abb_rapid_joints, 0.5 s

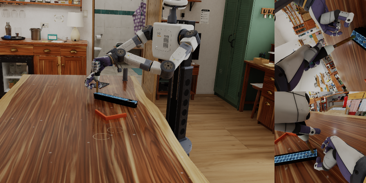R joints 51 26 -61 70 61 -31 51, 701 -43 56, 4 71 -70, 100 -6 0, 21, tips 17 21 106, 17 72 107, 7 43 74, -10 41 66, -21 39 60. L joints 54 10 -56 79 -1 -54 -29, 750 15 187, 82 43 -38, -43 90 9, 0, tips 66 -96 78, 21 -34 83, 5 -30 72, -11 -28 64, -27 -29 59. Torso joints 664. Base. Camera 1687 1488 574, -64 -72 -28, -76 65 5
T_ROB_R: MoveAbsJ [51.0,25.9,-60.8,69.7,60.8,-30.8,51.2], vmax, fine, tool0;
T_ROB_R: g_MoveTo 21.5;
T_ROB_R: Set_thumb [17.1,21.4,106.2];
T_ROB_R: Set_index [16.6,72.2,107.3];
T_ROB_R: Set_middle [6.5,43.5,74.2];
T_ROB_R: Set_ring [-9.8,40.6,65.8];
T_ROB_R: Set_little [-20.8,39.5,59.6];
T_ROB_L: MoveAbsJ [53.9,9.6,-55.6,79.3,-0.5,-53.7,-29.3], vmax, fine, tool0;
T_ROB_L: g_MoveTo 0.0;
T_ROB_L: Set_thumb [65.5,-96.1,77.9];
T_ROB_L: Set_index [20.9,-34.3,83.3];
T_ROB_L: Set_middle [5.2,-30.0,72.2];
T_ROB_L: Set_ring [-10.8,-27.9,64.4];
T_ROB_L: Set_little [-26.9,-29.3,59.2];
Set_torso [663.8];
Set_base [0.0,0.0,0.0];

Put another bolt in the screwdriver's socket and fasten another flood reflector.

T_ROB_R: g_MoveTo 21.6;
T_ROB_R: Set_thumb [17.0,21.2,106.2];
T_ROB_R: Set_index [16.3,72.2,107.3];
T_ROB_R: Set_middle [6.5,43.5,74.3];
T_ROB_R: Set_ring [-9.8,40.6,65.5];
T_ROB_R: Set_little [-21.4,39.5,58.9];
T_ROB_L: MoveAbsJ [53.5,10.0,-55.5,80.1,-0.8,-54.0,-29.0], vmax, fine, tool0;
T_ROB_L: Set_thumb [64.5,-95.2,80.0];
T_ROB_L: Set_index [21.0,-33.6,78.5];
T_ROB_L: Set_middle [5.2,-32.5,65.9];
T_ROB_L: Set_ring [-10.9,-30.1,59.8];
T_ROB_L: Set_little [-26.6,-30.0,58.5];
